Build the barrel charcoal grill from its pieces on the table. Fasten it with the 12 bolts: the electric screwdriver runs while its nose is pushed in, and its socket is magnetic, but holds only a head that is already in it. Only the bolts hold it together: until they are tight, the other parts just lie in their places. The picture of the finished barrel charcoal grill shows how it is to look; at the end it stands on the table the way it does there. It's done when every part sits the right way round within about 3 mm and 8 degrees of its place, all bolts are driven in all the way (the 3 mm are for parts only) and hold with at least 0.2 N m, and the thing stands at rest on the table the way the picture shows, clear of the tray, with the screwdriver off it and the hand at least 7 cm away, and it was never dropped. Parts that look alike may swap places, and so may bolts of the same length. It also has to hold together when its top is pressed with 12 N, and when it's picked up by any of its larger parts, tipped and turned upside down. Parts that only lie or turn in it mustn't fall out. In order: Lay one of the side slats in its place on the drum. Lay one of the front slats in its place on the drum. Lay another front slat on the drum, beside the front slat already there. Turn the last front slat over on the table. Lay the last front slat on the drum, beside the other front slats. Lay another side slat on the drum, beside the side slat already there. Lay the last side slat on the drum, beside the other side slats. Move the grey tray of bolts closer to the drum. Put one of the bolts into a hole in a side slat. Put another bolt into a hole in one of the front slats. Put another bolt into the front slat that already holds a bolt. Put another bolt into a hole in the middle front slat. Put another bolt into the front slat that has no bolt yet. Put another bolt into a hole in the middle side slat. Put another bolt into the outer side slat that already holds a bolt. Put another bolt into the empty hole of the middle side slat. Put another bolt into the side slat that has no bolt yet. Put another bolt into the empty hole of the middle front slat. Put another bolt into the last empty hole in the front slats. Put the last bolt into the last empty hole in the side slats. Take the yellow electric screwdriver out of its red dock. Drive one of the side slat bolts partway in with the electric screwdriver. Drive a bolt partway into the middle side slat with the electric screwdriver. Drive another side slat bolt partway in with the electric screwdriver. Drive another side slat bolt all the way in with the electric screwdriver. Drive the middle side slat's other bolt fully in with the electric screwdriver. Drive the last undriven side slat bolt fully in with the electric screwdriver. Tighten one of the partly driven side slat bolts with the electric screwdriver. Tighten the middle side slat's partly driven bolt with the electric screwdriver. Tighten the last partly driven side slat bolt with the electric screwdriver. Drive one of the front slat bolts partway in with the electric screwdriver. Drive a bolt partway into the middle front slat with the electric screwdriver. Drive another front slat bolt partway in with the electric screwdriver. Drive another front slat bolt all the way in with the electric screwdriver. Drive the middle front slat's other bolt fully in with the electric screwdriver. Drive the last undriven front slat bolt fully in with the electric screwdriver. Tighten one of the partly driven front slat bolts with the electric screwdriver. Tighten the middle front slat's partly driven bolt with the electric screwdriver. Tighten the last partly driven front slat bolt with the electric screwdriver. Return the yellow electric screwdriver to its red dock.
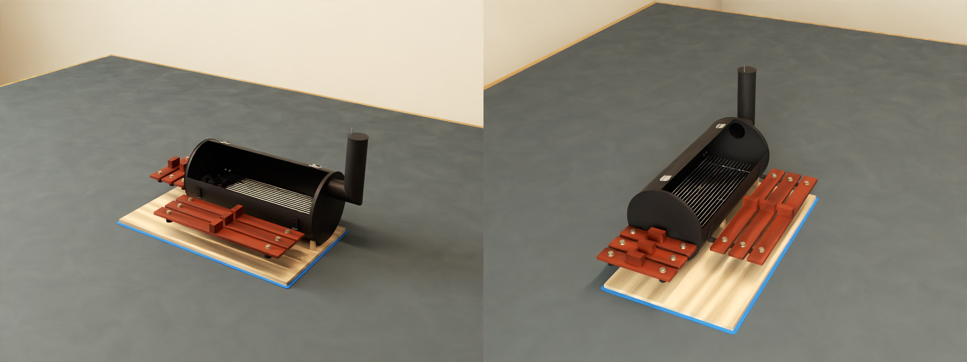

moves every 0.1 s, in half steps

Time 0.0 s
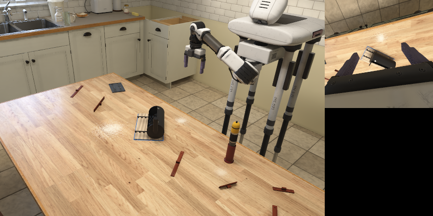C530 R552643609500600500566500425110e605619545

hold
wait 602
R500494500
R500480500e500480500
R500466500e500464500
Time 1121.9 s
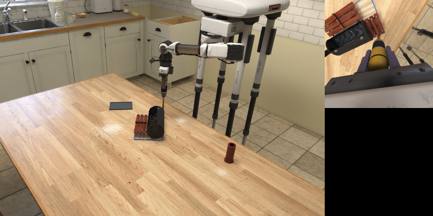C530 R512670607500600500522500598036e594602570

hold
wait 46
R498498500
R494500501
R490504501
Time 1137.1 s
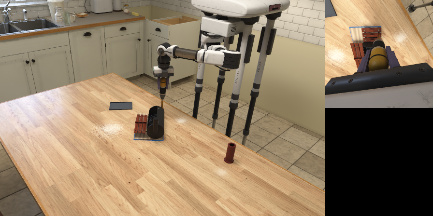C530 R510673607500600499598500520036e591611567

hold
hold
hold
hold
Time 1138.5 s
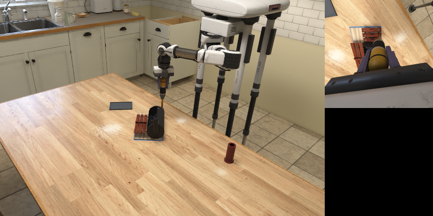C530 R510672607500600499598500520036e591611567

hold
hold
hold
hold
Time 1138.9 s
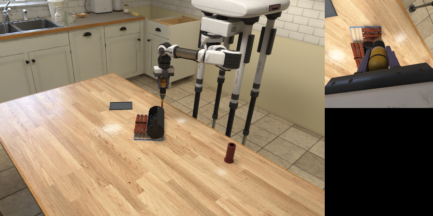C530 R510672607499600499598501520036e592611567

hold
hold
R500502500
R500502498
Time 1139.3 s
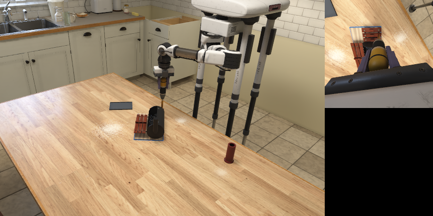C530 R510672607500600499598501520036e592611567

R500504498
R500506500
R500508500
hold
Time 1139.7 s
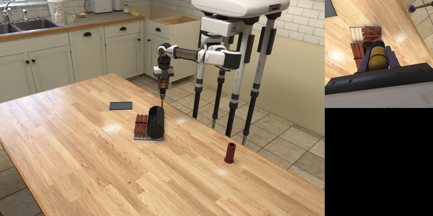C530 R510673606500600500598500520036e592612567

R500506500
hold
hold
hold
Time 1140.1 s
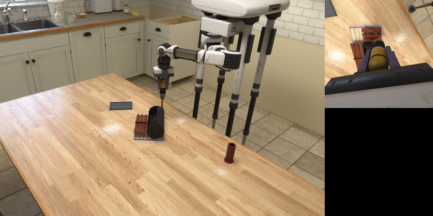C530 R510673606500600500598500520036e592612567

hold
hold
R500506500
hold
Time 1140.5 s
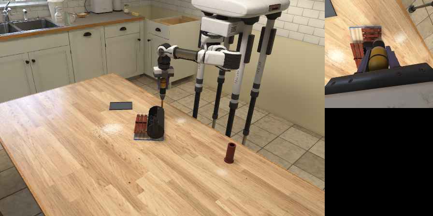C530 R510673606500600500598500520036e591612567

hold
hold
hold
hold
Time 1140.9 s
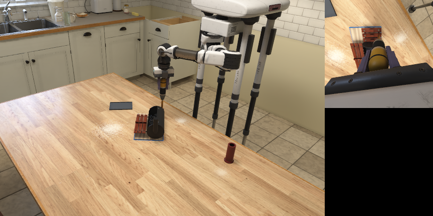C530 R510673606500600500598500520036e591612567

hold
R500506500
hold
R500506500
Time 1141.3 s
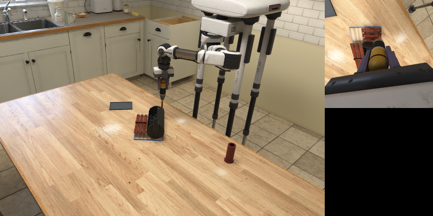C530 R510673606500600500598500520036e591612567

hold
R500506500
hold
R500506500
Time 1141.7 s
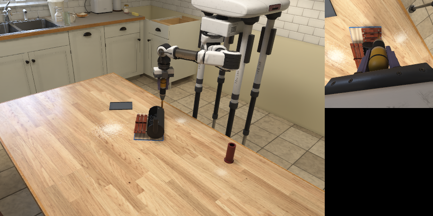C530 R510674606500600500598500520036e591612567

hold
hold
hold
hold
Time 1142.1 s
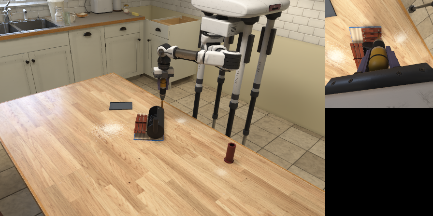C530 R510674606500600500598500520036e591612567

hold
hold
hold
hold
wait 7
